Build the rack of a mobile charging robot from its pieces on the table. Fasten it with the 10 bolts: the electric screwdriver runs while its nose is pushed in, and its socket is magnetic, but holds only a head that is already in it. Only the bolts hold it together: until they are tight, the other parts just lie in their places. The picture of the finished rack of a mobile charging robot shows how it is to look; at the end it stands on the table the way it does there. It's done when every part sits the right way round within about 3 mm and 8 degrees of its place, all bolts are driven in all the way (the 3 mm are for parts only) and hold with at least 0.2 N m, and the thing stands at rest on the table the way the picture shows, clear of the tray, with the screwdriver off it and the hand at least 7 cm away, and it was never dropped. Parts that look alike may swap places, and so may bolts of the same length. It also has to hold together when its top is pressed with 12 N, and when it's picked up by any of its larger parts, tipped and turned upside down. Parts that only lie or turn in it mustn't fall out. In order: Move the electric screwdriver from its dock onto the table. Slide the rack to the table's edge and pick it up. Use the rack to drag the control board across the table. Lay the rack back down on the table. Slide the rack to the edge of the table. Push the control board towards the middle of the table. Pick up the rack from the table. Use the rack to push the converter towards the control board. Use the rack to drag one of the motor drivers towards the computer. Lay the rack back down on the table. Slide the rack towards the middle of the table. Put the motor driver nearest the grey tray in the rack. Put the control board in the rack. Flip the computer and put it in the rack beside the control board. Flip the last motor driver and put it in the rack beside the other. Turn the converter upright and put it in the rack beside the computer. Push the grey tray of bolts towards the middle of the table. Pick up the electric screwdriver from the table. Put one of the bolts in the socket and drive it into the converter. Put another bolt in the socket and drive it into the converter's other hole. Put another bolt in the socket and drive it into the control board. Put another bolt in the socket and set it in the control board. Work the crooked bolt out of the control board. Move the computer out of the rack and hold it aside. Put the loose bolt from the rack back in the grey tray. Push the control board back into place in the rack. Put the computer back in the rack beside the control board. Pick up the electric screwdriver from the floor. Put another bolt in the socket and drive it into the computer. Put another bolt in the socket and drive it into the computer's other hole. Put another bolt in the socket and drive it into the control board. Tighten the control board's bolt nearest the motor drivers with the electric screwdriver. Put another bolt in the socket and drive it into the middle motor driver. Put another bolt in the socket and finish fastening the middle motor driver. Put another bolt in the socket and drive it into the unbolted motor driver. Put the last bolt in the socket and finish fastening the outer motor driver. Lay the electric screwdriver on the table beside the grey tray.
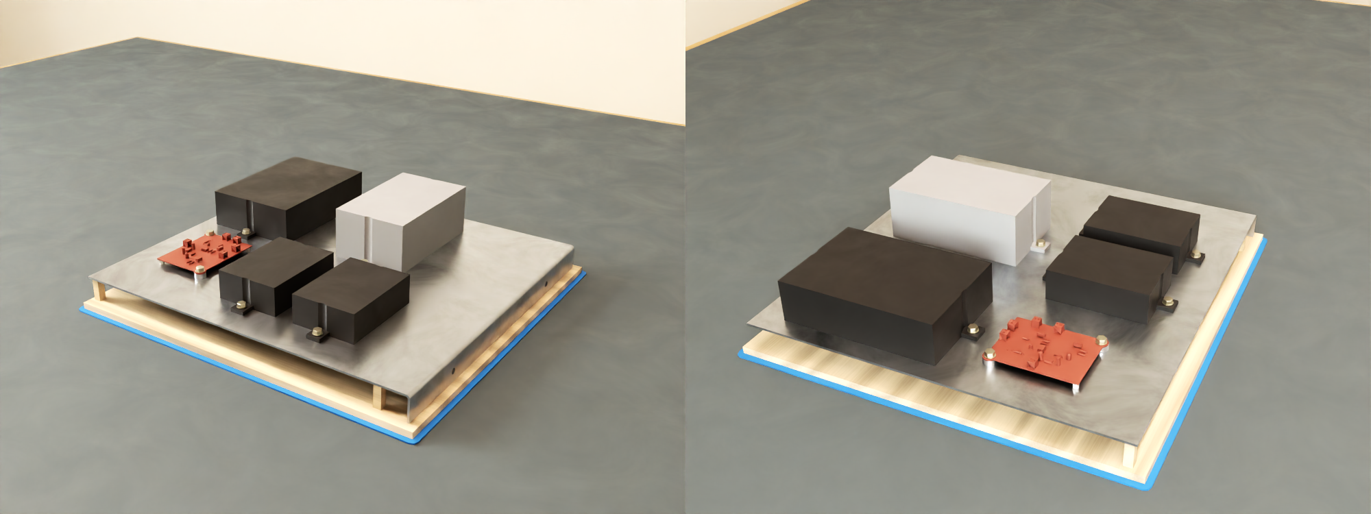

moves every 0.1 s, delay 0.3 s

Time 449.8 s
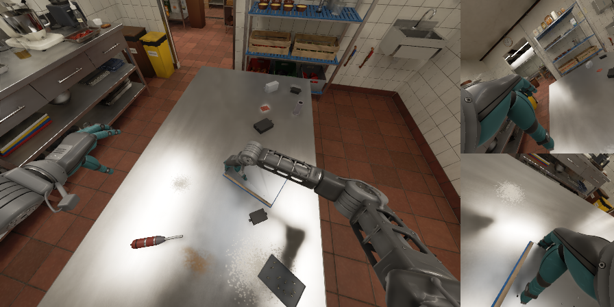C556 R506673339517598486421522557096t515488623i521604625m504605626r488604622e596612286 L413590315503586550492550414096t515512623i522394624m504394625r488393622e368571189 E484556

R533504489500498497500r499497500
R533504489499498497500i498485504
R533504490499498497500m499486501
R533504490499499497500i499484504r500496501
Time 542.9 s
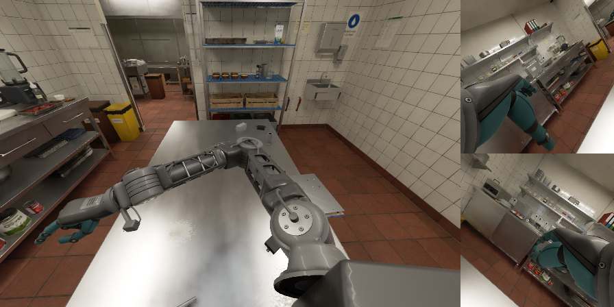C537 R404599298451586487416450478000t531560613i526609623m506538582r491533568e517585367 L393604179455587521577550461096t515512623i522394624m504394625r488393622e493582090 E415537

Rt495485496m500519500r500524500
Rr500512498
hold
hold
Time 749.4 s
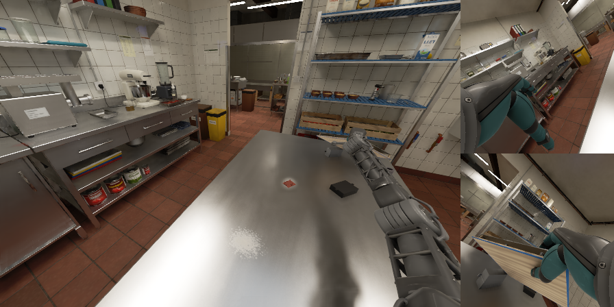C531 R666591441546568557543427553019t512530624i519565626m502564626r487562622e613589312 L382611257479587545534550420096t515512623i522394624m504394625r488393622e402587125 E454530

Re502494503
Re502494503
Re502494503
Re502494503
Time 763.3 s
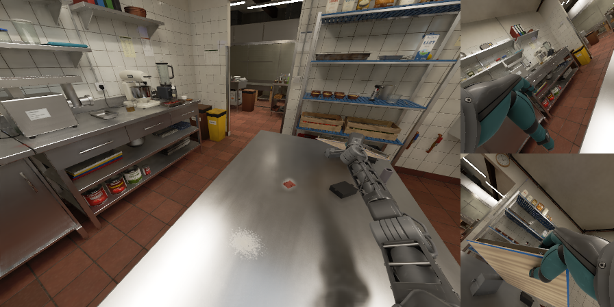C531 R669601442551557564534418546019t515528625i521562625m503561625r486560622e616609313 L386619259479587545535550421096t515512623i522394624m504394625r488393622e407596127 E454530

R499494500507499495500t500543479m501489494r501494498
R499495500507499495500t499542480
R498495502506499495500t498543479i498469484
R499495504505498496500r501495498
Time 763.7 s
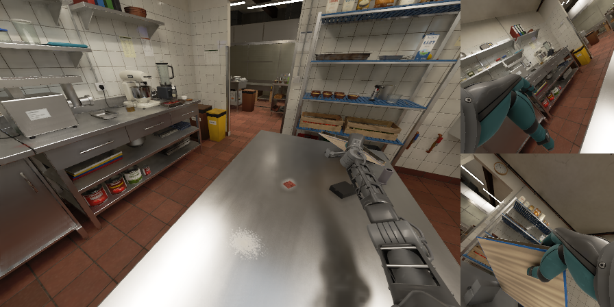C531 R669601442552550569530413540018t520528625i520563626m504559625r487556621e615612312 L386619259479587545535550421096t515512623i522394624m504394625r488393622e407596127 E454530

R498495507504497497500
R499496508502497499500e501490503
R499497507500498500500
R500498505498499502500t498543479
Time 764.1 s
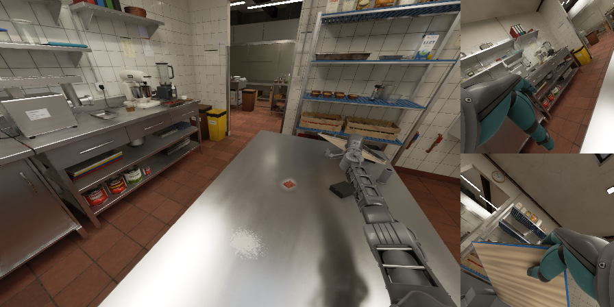C531 R668600443554543573524410535018t519528625i522563626m504559625r488555621e613614313 L386619259479587545535550421096t515512623i522394624m504394625r488393622e407596127 E454530

R500500504497499503500
R500499504497499503500m500490495
R500500504497499503500t497544479
hold
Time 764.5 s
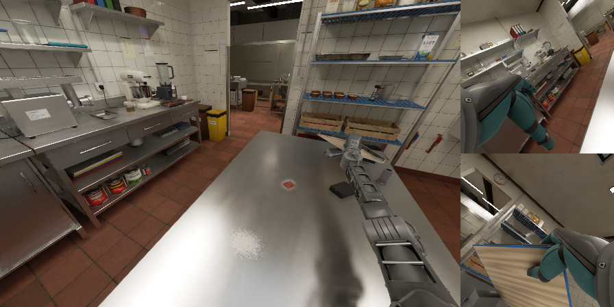C531 R668601446551545573525411537018t519528625i522562626m504559625r488555621e612610315 L386619259479587545535550421096t515512623i522394624m504394625r488393622e407596127 E454530

Ri498471485m501492496
hold
hold
Rt497544479i499470485
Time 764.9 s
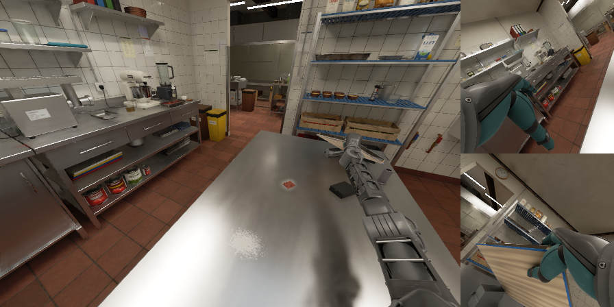C531 R668601446549550571529413541018t518527625i522562625m503558624r488554621e613608316 L386619259479587545535550421096t515512623i522394624m504394625r488393622e407596127 E454530

R501497502
hold
hold
hold
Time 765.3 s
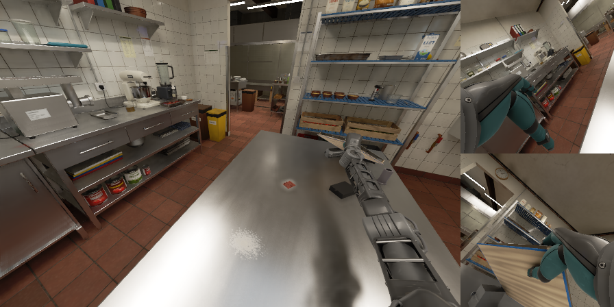C531 R668602446549550572529413541018t518527625i520562625m503558624r488554621e613608316 L386619259479587545535550421096t515512623i522394624m504394625r488393622e407596127 E454530

Rt497545478
hold
Rt496545478
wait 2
Ri499471485
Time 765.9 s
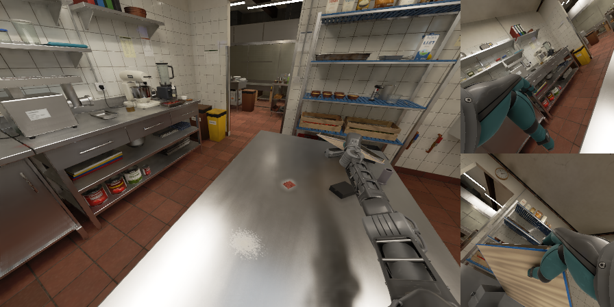C531 R668601447549550572529413541018t518527625i521562625m503558624r488555621e612608316 L386619259479587545535550421096t515512623i522394624m504394625r488393622e407596127 E454530

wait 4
Rm501492497
hold
hold
hold
Rt497545478
hold
Rt496545478
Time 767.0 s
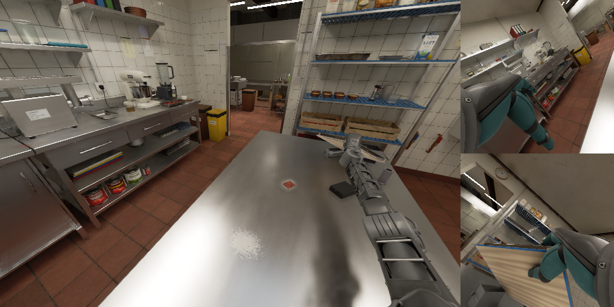C531 R668601447549550572529413541018t517527625i520562625m503559625r488555621e612608316 L386619259479587545535550421096t515512623i522394624m504394625r488393622e407596127 E454530

hold
hold
hold
hold
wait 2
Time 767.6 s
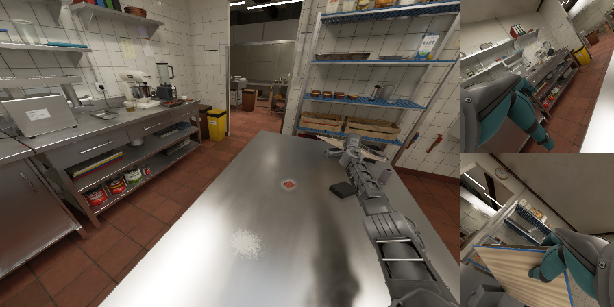C531 R668601447549550572529413541018t515527625i520561625m503559625r488556621e612608316 L386619259479587545535550421096t515512623i522394624m504394625r488393622e407596127 E454530

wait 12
Rm501492497
hold
hold
hold
hold
hold
Ri499472486
hold
hold
hold
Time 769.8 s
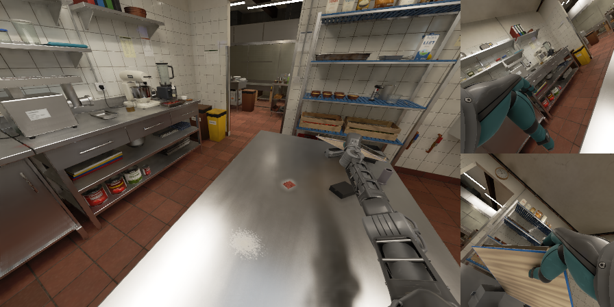C531 R668602447549550571529413541019t515527625i520561625m504559625r488556621e612608316 L386619259479587545535550421096t515512623i522394624m504394625r488393622e407596127 E454530

Rt499546477i498473486r501493497
hold
hold
hold
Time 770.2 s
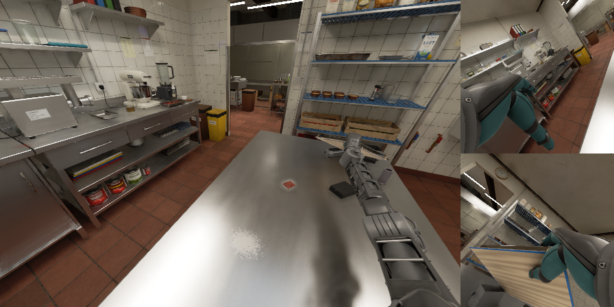C531 R668601447549550571529413541019t514526625i521561625m504559625r488557621e612608316 L386619259479587545535550421096t515512623i522394624m504394625r488393622e407596127 E454530

hold
hold
hold
hold
Rm501492497
hold
Rt500546478
hold
hold
hold
Rt500546477
hold
Rt501546477
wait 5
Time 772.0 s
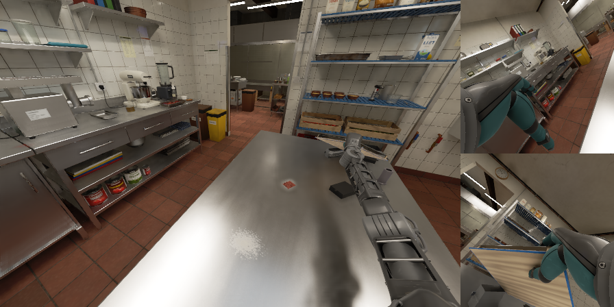C531 R668601447549550571529413541019t515526625i522561625m504559625r488557621e612608316 L386619259479587545535550421096t515512623i522394624m504394625r488393622e407596127 E454530

hold
Ri498473487
hold
hold
Ri500472486m500493497
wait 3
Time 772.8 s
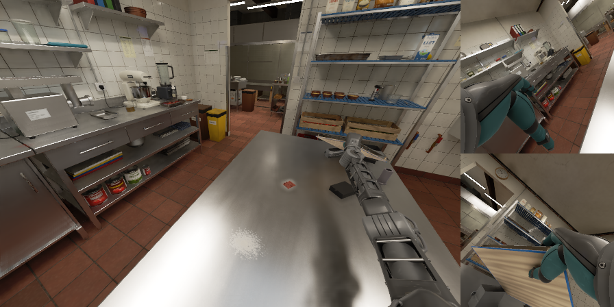C531 R668601447549550572529413541019t515527625i520561625m504559625r488556621e612608316 L386619259479587545535550421096t515512623i522394624m504394625r488393622e407596127 E454530

Rt502546477
Rr500494497
hold
hold
Rt501546477r501495498
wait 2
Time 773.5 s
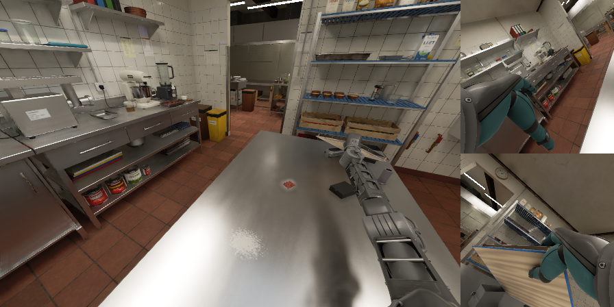C531 R668602447549550572529413541019t515527625i519561625m503559625r487556621e612608316 L386619259479587545535550421096t515512623i522394624m504394625r488393622e407596127 E454530

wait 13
Rr501495498
R500497501500499498500
R500495501500498496500
R500493501501497493500m501494498
R501491501501497492500
R500491500501497491500
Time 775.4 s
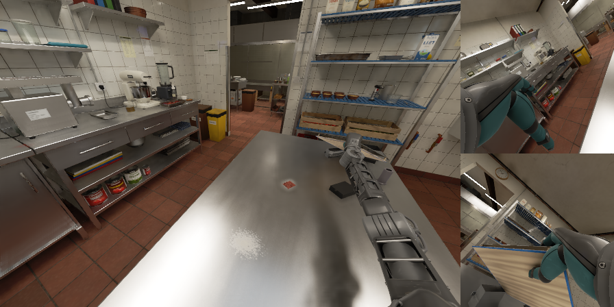C531 R668601447549550572528413541019t515527625i519561625m503559625r487556621e613608316 L386619259479587545535550421096t515512623i522394624m504394625r488393622e407596127 E454530

R500490500501497491500i500472486m500493497
R500491499501496491500
R500490499501496491500m501492496r501493497
R501488497500496492500
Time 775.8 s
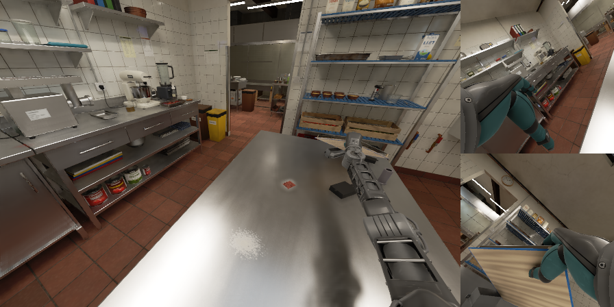C531 R668600447551545573518411542019t515527625i519562625m504560626r487557621e613608315 L386619259479587545535550421096t515512623i522394624m504394625r488393622e407596127 E454530

R502484494499496493500m501491496
R501480492498495494500r501491496e522494484
R500480491497495496500e526488481
R498481491496495497500t501544478m500490495e523487482
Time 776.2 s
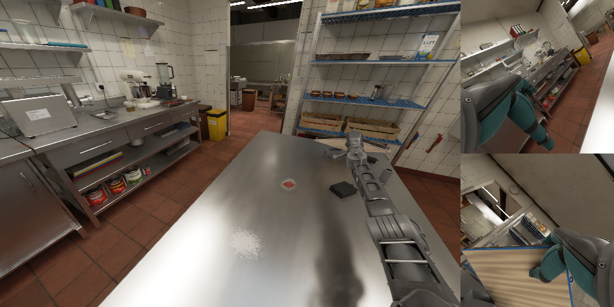C531 R669597446552540575507410543019t515528625i521562626m504561626r487559622e614608314 L386619259479587545535550421096t515512623i522394624m504394625r488393622e407596127 E454530

R501483490497496498500r502489495e519489485
R502485490497498500500e516488486
R501487492497498502500i498472486e514486488 Le500503500
R500485493496498503500e512486490
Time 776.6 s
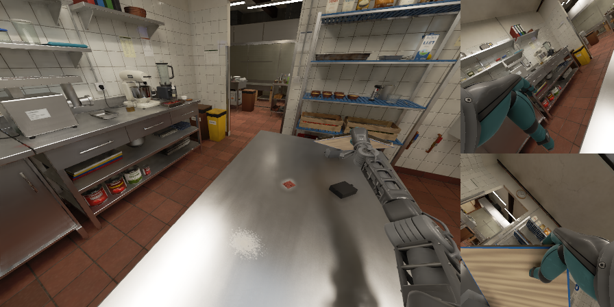C531 R669591443549543576500413549019t515528624i521563626m504561627r487560622e623602308 L386619259479587545535550421096t515512623i522394624m504394625r488393622e407596127 E454530

R500485493496498504500e510487491
R501484492496499504500e507490493 Le499500500
R501486493496499504500t502544478e505495496
R500490495496499504500e501500499
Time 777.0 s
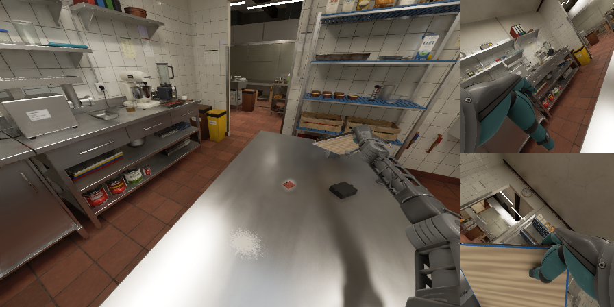C530 R667583441543551574501417556019t515528624i523562626m503561627r487561623e629589304 L387614256478587545536550421096t515512623i522394624m504394625r488393622e410591125 E454530

R499490497496499504500e499498502 Le499501500
R498493500496499504500
R498496500496499503500e497500505
R498494501496499504500 Le499499500
